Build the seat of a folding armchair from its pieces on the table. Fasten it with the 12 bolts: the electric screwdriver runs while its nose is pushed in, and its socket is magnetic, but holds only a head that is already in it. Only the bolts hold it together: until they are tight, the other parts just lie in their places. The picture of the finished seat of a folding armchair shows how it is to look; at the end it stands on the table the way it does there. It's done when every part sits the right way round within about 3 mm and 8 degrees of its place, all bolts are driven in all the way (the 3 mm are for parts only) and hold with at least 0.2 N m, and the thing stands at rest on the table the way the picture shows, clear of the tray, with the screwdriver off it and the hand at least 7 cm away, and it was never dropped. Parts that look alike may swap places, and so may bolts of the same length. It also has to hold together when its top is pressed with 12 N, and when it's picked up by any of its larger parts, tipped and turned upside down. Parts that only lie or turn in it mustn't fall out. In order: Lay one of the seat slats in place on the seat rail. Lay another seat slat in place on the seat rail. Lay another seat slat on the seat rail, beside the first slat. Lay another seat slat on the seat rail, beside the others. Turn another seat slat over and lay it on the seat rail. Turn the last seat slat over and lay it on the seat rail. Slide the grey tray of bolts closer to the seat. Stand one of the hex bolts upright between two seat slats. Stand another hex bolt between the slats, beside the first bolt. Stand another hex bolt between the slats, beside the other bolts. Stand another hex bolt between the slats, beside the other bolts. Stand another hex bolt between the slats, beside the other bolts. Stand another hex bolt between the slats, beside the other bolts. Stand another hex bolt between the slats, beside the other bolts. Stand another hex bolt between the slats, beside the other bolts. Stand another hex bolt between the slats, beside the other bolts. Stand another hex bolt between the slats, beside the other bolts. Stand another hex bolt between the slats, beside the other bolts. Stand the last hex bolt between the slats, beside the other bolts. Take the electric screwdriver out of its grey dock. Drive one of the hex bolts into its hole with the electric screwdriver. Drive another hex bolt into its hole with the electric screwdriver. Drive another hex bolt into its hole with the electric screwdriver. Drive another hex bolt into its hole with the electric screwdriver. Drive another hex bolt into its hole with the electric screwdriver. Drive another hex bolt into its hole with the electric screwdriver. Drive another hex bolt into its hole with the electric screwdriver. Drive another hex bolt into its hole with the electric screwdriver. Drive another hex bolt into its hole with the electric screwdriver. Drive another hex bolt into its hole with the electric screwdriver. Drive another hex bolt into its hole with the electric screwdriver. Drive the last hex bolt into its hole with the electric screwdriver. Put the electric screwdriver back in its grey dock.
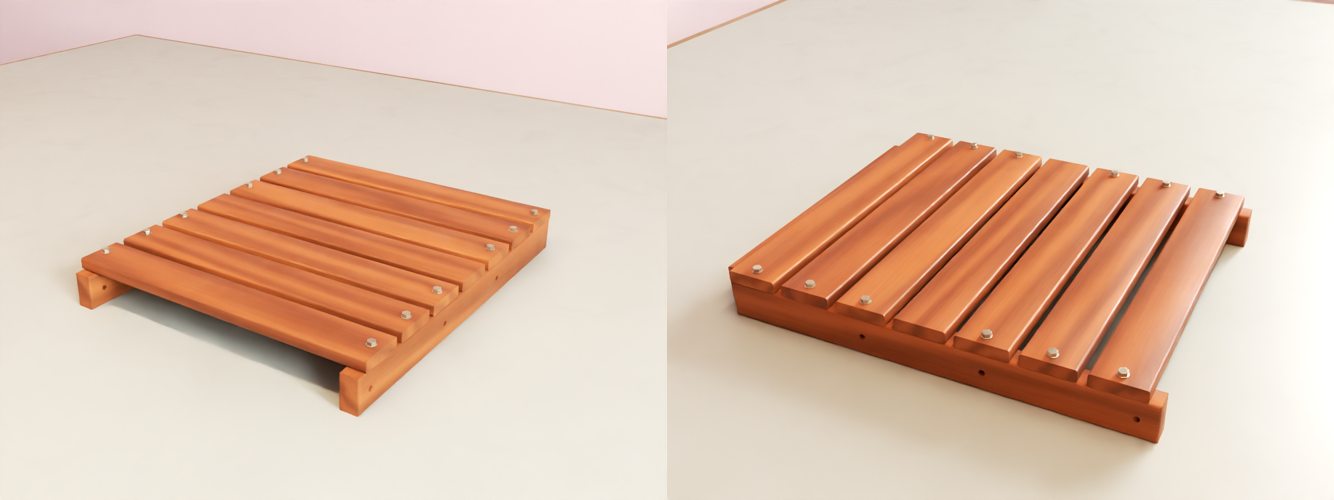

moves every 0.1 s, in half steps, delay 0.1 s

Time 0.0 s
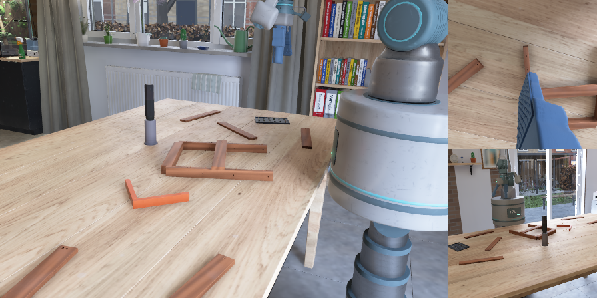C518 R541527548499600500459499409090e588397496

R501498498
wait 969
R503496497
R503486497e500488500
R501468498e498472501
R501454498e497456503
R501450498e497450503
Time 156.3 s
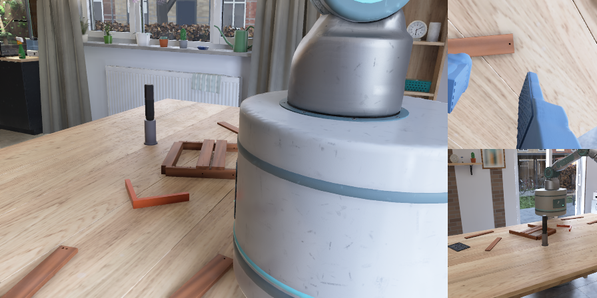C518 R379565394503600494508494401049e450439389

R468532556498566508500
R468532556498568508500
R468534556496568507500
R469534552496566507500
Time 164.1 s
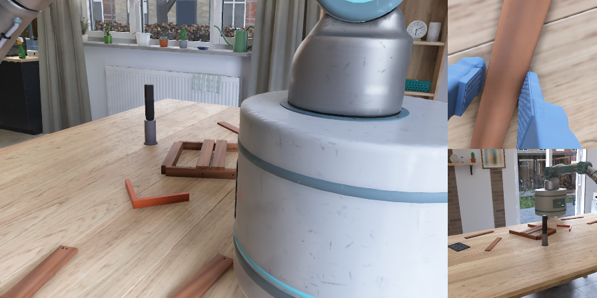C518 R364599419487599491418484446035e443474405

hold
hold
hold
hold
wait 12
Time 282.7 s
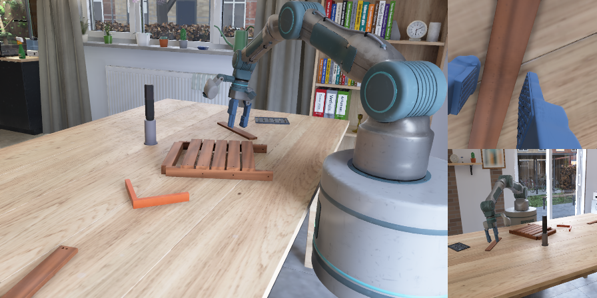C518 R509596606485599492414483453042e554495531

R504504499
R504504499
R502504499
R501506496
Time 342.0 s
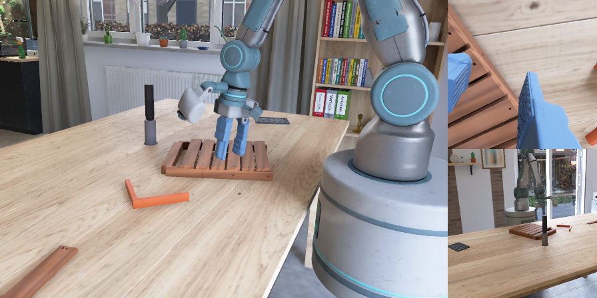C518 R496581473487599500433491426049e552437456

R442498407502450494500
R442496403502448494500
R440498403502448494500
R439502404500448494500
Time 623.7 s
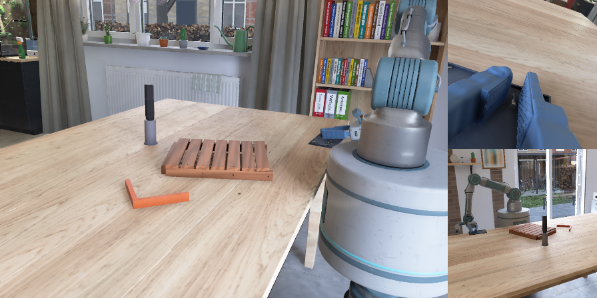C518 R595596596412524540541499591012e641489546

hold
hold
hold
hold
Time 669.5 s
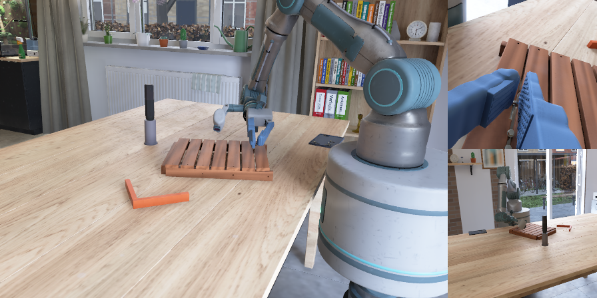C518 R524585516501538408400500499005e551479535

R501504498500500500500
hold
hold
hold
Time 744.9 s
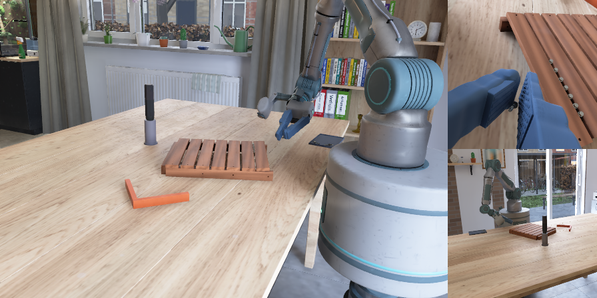C518 R541582526465551422409501541005e573465535

R437498427485440502500
R447504438484448504500
R456508450486460505500
R470512467489474503500
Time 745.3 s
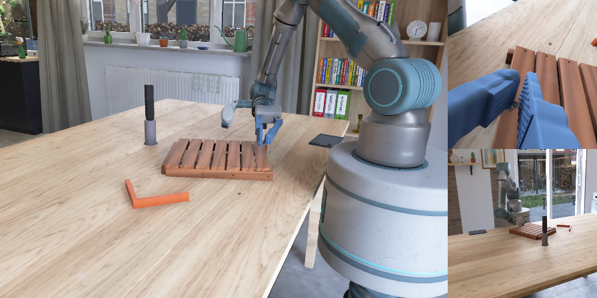C518 R528582511502542409400501498005e551474531

R483512479493486502500
R494512490498494501500
R499508496
R501504498
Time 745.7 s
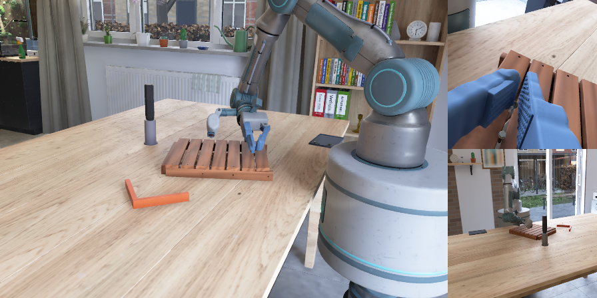C518 R524585507512538408401500487005e546478530

R501500498500502500500
hold
hold
hold
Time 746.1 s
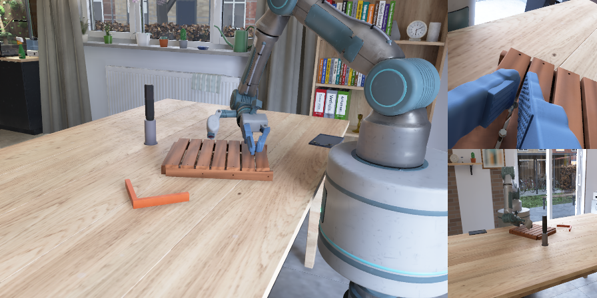C518 R524586507511538408401500488005e546478530

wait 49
R502498499
R502498499500494500500
R502500501500488500500
R502504501500490500500
R502506499
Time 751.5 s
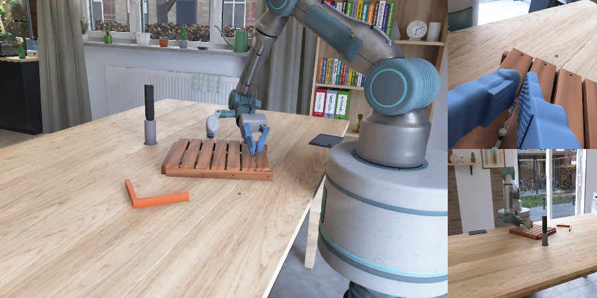C518 R524586508516538409401500483005e544480530

R501506496
R501504498
hold
R501498498502500501503
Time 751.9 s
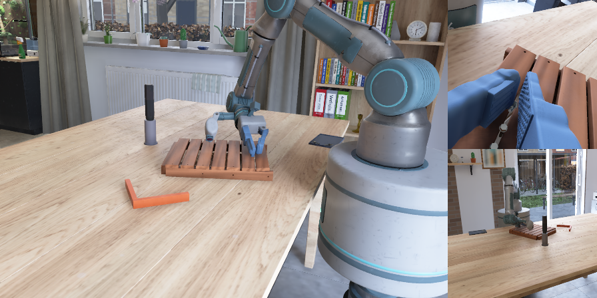C518 R524588508516537409402500482005e544481531

hold
R501498498500500500500
R501494498
R500490500
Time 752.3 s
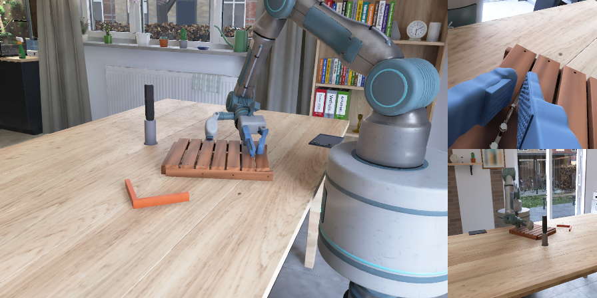C518 R524588508516538409402500482008e544481530

R501488498
R502488499500500500514
hold
R501496498
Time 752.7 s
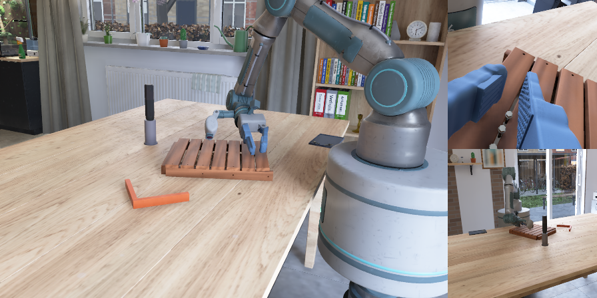C518 R524586508516538409402500482022e544479530

hold
hold
hold
hold
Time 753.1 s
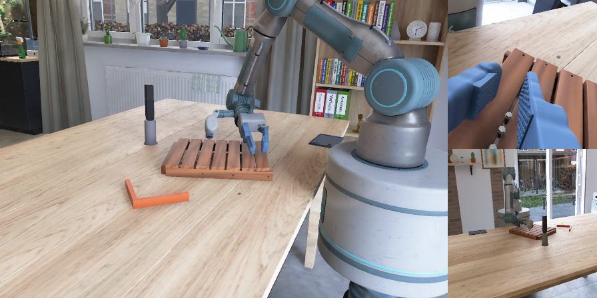C518 R524586508516538409402500482022e544479530

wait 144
R501494498
R501488496
R506482502
R514476510502500501500
R525474523502500501487
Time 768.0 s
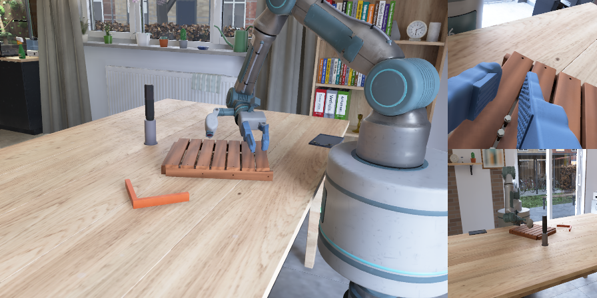C518 R525583509516538409402500482022e546477529

R534476534504502501500
R544482550504502501500
R557490563504502501500
R568498570506502500500
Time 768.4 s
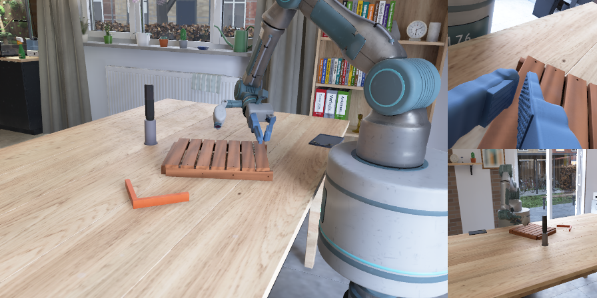C518 R533579518515540410401499484008e554474533

R570502571506502500500
R569502573506502500500
R570504577506500502500
R572502578506500502500
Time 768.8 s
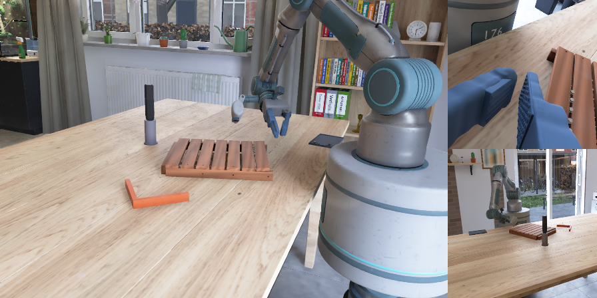C518 R548580534512544411401499486008e566476541

R571502575506502500500
R569502573508502500500
R569504575508500500500
R569506575506500500500
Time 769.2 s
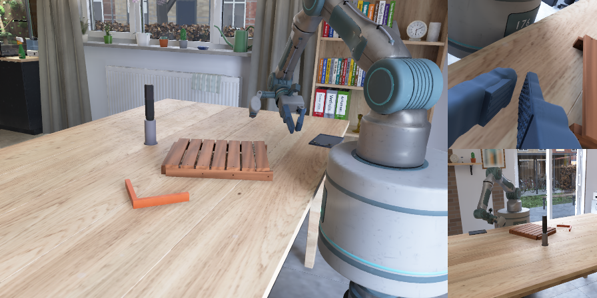C518 R563580551510548413401499488008e576480547

R567506572506502500500
R563508565506502500500
R554516554
R542524543504500501500
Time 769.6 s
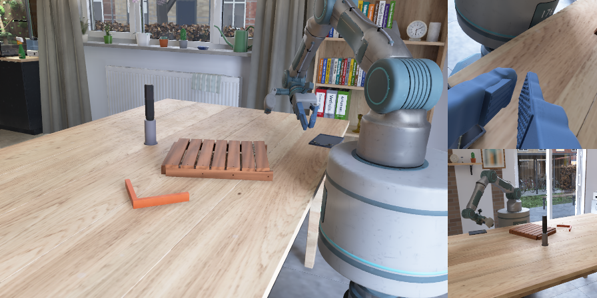C518 R577582567508552415401499490008e585487553

R529530529504500501500
R519532514
R507534504
R502528499
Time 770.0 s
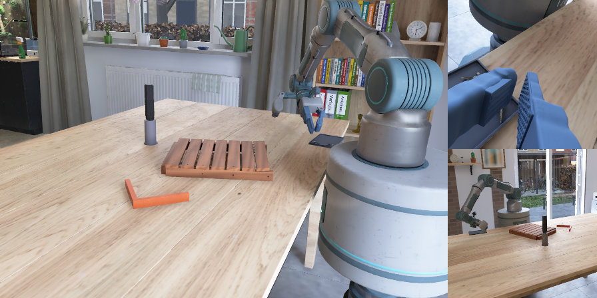C518 R583589573508553416401499490008e587494556

R501518498
R501508498
hold
hold
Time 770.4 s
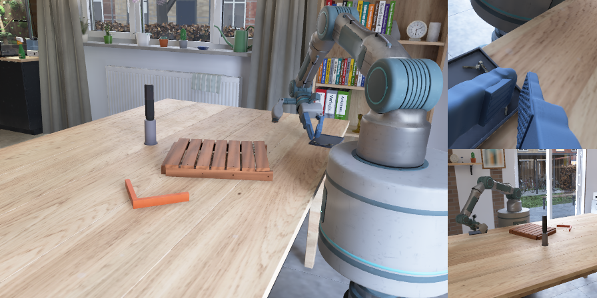C518 R583593573508553416401499490008e587496557

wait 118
R502500499
R504500499
R506502502
R508506502
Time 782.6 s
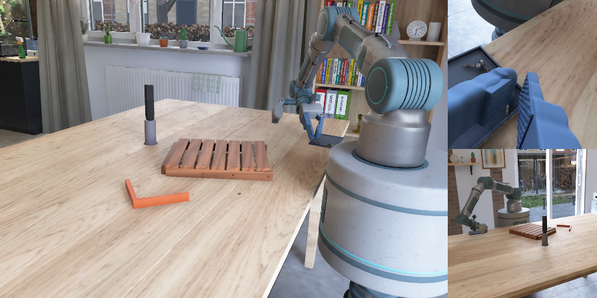C518 R583594573508553416401499490008e588496557

R506508500
R505506497
R505502497502496501500
R508500500502488501500
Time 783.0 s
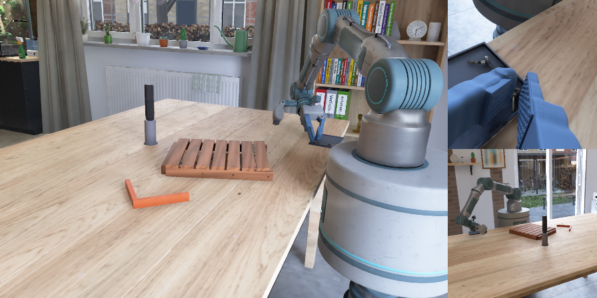C518 R584596573508553416401499489008e588498557

R508498500500480500500
R508498500500474500500
R510496501500472500500
R510496503500472500500
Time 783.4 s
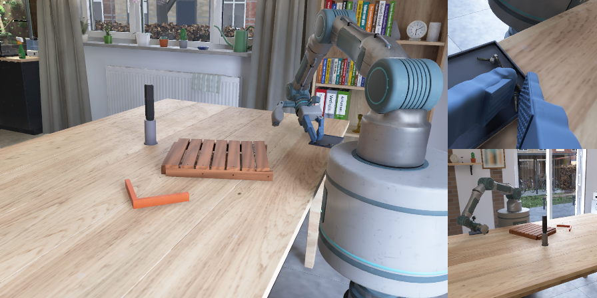C518 R586596574521554418404499474008e584498557

R510498503500470500500
R509498505500468500500
R507498504502470499500
R507498504502470499500
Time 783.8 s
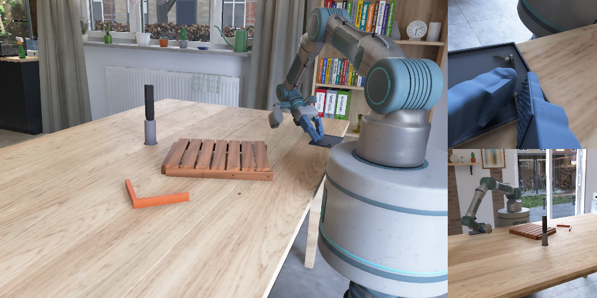C518 R588596575539554425412499453008e578496555

R507496504500470500500
R507498504500472500500
R507498506500470500500
R507498506500468500500
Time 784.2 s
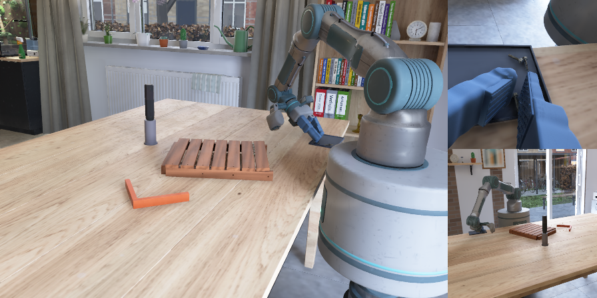C518 R589596576555554436424499435008e573494553

R507498506500474500500
R505498504500482500500
R504496501
R502492501502498501500
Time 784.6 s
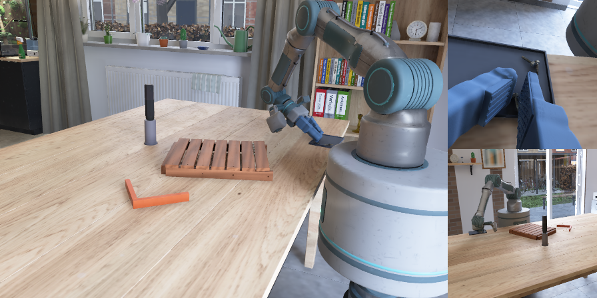C518 R590596578565554446437499423008e570492551

R501488498
R499486496
R499490496
hold
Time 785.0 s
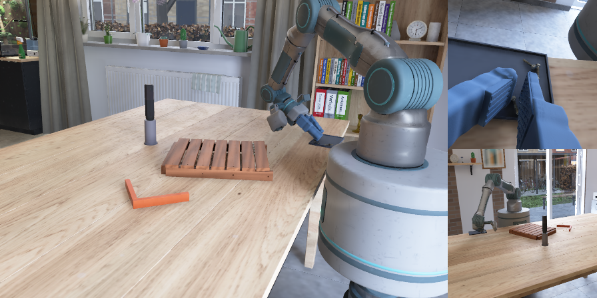C518 R590594578565554447437499422008e570490550

hold
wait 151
R501496496502500501500
R499496496506504502500
R499498498513512504504
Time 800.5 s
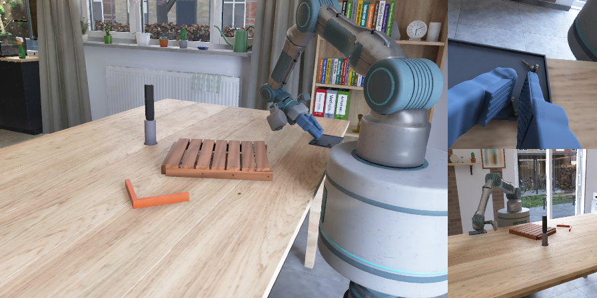C518 R590594577565555447437500423008e570489550

R499500498521518506500
R499502498529528508500
R499502498537538510500
R498502499540544513500
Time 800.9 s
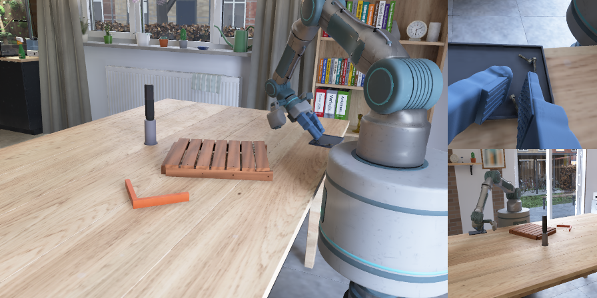C518 R590595577553567447424510436012e575481548

R496502499539546515500
R494502498538548514500
R494500500535554516500
R496498501534556520500
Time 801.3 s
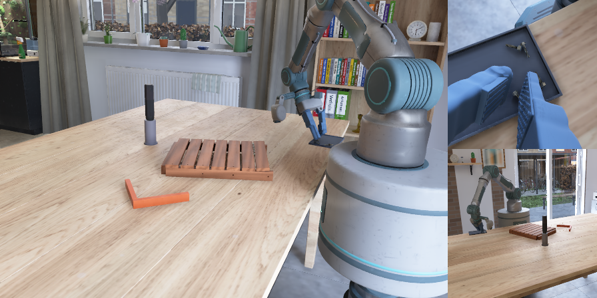C518 R588596578528585454406515471012e585470543

R496500501530558521500
R496500501525558521500
R495500503521558522500
R496496501516558523500
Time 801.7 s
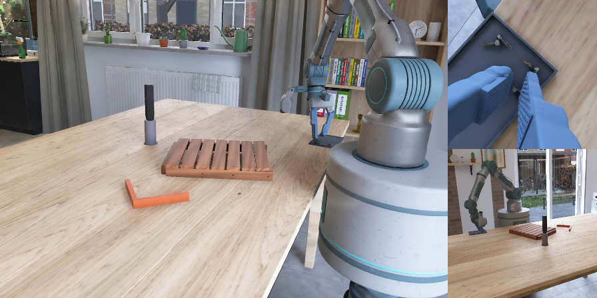C518 R587596579497595468401502517012e596462537

R494496500512558526500
R494498500509560527500
R495496503506560531500
R496494501504558532500
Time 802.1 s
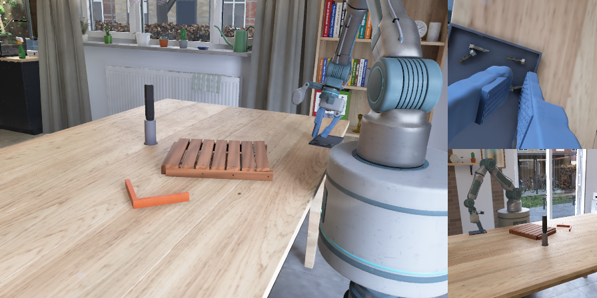C518 R586596580468593484420482558012e606458534

R496494501501554534500
R496494501496552536500
R498494501493552540500
R498494501490552543500
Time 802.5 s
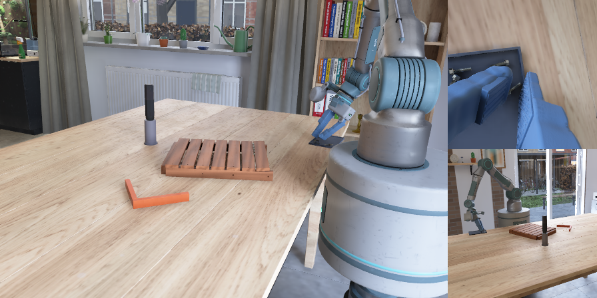C518 R586595580442582502457467584012e616460534

R495494503488550544500
R495494503485546546500
R498492501483542545500
R500490500481538547500
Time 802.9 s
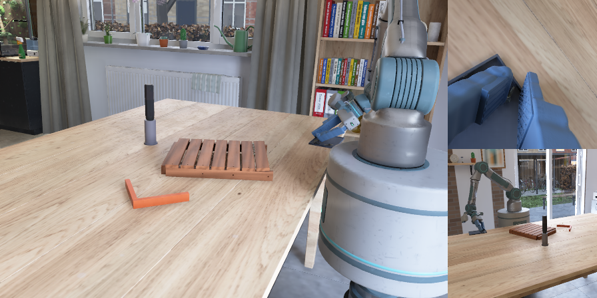C518 R585595581423560520501470595012e627467538

R500490500480536549500
R500492500483530547500
R500492500485524539500
R500494500490516530500
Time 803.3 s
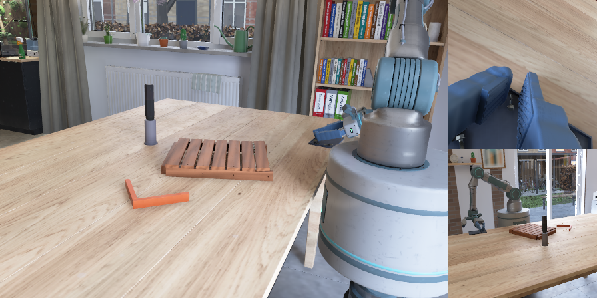C518 R585593582413536534533489594012e635478543

R501494498492510521500
R501496498494506513500
hold
hold
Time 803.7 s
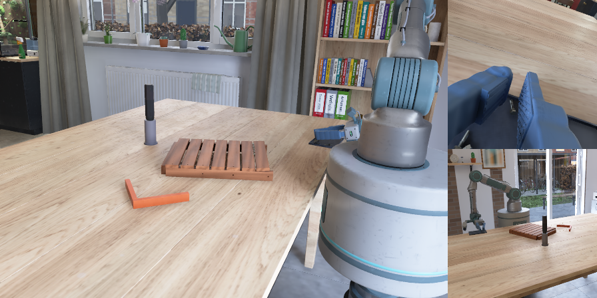C518 R585593582412526539541500591012e637483544

hold
hold
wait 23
R498498499502494501497
R496500499502480501500
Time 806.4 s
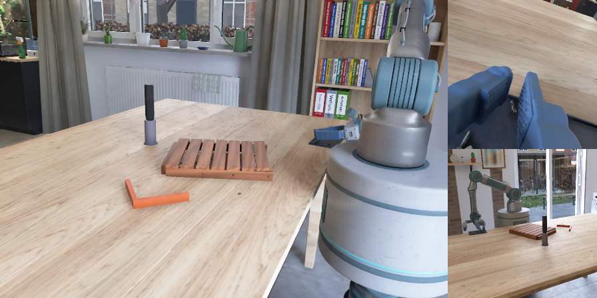C518 R585593582411525538539499592010e637483544

R498502499500474500500
R500504500500484500500
R500504500
R498504499
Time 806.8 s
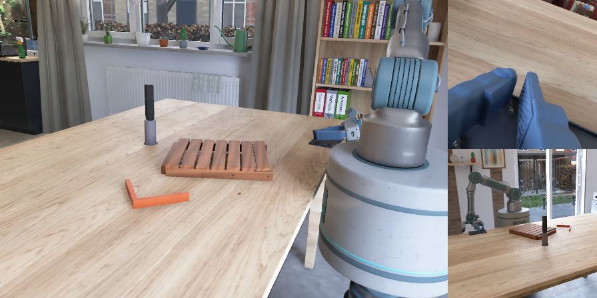C518 R585594583407525527527499596008e637485546

R500504500
R500506500
R501506498
R501496498
